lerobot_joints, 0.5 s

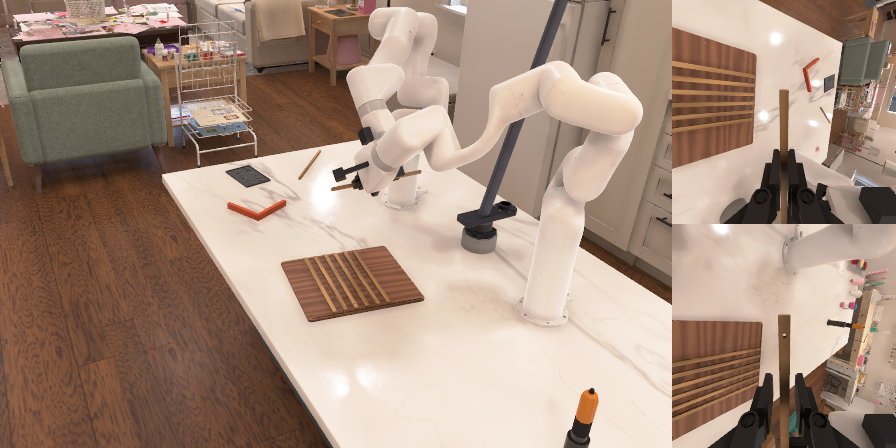R joints 53 -37 -12 152 41 40 -165, 304 -15 1055, -1 71 -71, 0 71 71, 22. L joints 45 -16 -16 133 48 49 0, 414 15 1057, 0 -70 -71, -1 -71 70, 6. Camera 1141 1253 1740, -41 -77 -49, -89 46 2
{"right_j1.pos": 52.6, "right_j2.pos": -36.8, "right_j3.pos": -12.1, "right_j4.pos": 151.6, "right_j5.pos": 41.2, "right_j6.pos": 40.5, "right_j7.pos": -165.5, "right_grip.pos": 25, "left_j1.pos": 45.3, "left_j2.pos": -16.1, "left_j3.pos": -16.3, "left_j4.pos": 133.4, "left_j5.pos": 47.8, "left_j6.pos": 48.5, "left_j7.pos": 0.1, "left_grip.pos": 7}

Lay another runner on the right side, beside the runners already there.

{"right_j1.pos": 52.5, "right_j2.pos": -36.8, "right_j3.pos": -12.0, "right_j4.pos": 151.5, "right_j5.pos": 41.1, "right_j6.pos": 40.6, "right_j7.pos": -165.3, "right_grip.pos": 0, "left_j1.pos": 45.3, "left_j2.pos": -16.1, "left_j3.pos": -16.3, "left_j4.pos": 133.3, "left_j5.pos": 47.8, "left_j6.pos": 48.6, "left_j7.pos": 0.1, "left_grip.pos": 0}
